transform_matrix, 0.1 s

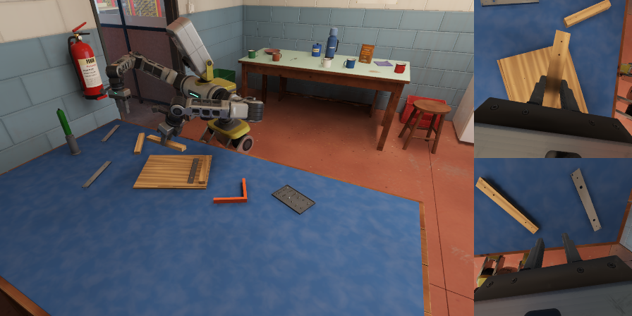R 421 -229 152, -1 0 -100, 45 -89 -1, 36. L 422 222 153, 15 -47 -87, -95 -31 0, 27. Base. Camera 873 1196 734, -56 -62 -55, -74 67 -1
right matrix: 0.894 0.447 -0.012 0.421 0.447 -0.894 0.000 -0.229 -0.011 -0.005 -1.000 0.152; gripper: 0.036
left matrix: 0.272 -0.950 0.154 0.422 -0.826 -0.312 -0.469 0.222 0.493 0.000 -0.870 0.153; gripper: 0.027
base: 0.000 0.000 0.000

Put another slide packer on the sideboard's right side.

left matrix: 0.235 -0.963 0.134 0.424 -0.837 -0.271 -0.475 0.221 0.493 0.000 -0.870 0.150; gripper: 0.000
